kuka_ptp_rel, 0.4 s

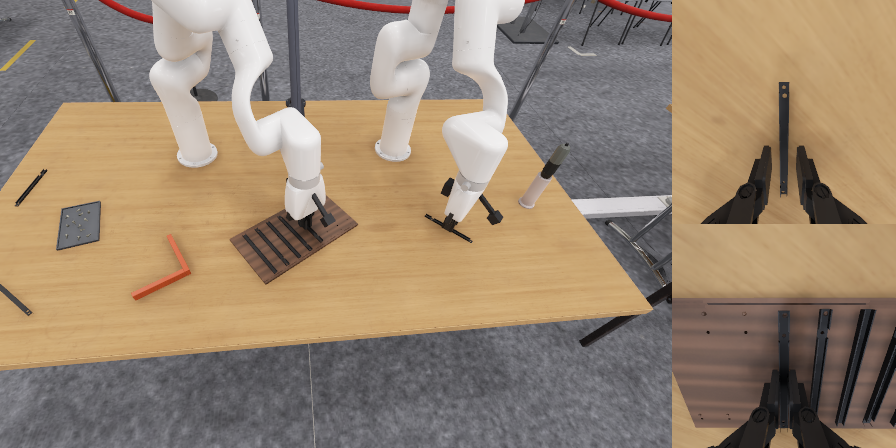R joints 64 20 -18 127 11 34 3, 393 6 800, -1 0 -100, 56 -83 -1, 9. L joints -19 4 5 149 0 27 32, 421 415 797, 0 0 -100, 71 -70 0, 26. Camera 1005 -18 1514, -63 11 -77, 11 99 6

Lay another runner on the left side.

R: PTP_REL {A1 -0.17, A2 0.53, A3 0.22, A4 0.01, A5 0.30, A6 -0.51, A7 -0.22}
R: GRIP(0.0)
L: PTP_REL {A1 0.05, A2 1.12, A3 -0.09, A4 0.02, A5 -0.25, A6 -1.14, A7 0.18}
